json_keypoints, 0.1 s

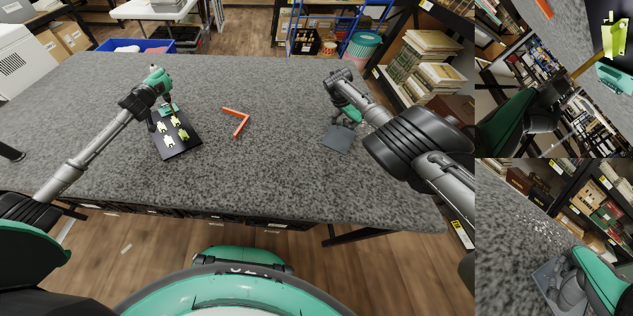R 652 -350 19, 0 0 -100, -8 -100 0, 2, tips 18 35 106, 18 60 108, 6 43 74, -10 40 66, -22 39 59. L 684 379 175, 76 65 -7, -64 76 11, 0, tips 34 -64 103, 20 -40 66, 5 -38 66, -10 -35 61, -22 -33 58. Base. Camera 135 8 509, 55 7 -83, 10 -99 -2
{"right": {"points": [652.7, -351.0, 138.8, 653.1, -339.4, 18.8, 651.3, -361.5, 18.7], "thumb": [17.9, 34.5, 106.5], "index": [18.1, 59.9, 108.2], "middle": [6.4, 43.3, 74.0], "ring": [-10.4, 39.9, 65.7], "little": [-21.6, 38.8, 59.1]}, "left": {"points": [593.2, 301.3, 183.2, 678.0, 386.5, 176.1, 690.8, 371.3, 174.0], "thumb": [34.4, -64.3, 102.7], "index": [20.1, -39.8, 65.7], "middle": [5.5, -38.4, 65.7], "ring": [-9.7, -34.7, 61.4], "little": [-22.3, -32.9, 58.4]}, "base": [0.0, 0.0, 0.000]}

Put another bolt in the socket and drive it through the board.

{"right": {"points": [653.8, -350.7, 137.0, 654.4, -339.7, 17.0, 652.6, -361.8, 17.0], "index": [18.1, 59.7, 108.1], "middle": [6.3, 43.5, 74.2], "ring": [-10.4, 39.8, 65.7], "little": [-21.5, 38.9, 59.1]}, "left": {"points": [593.4, 301.2, 174.6, 678.2, 386.6, 169.0, 691.0, 371.4, 166.7], "thumb": [34.0, -65.3, 102.0], "index": [20.8, -47.6, 58.6], "middle": [5.8, -45.9, 59.1], "ring": [-10.2, -41.7, 54.3], "little": [-22.2, -39.9, 48.3]}, "base": [0.0, 0.1, 0.000]}
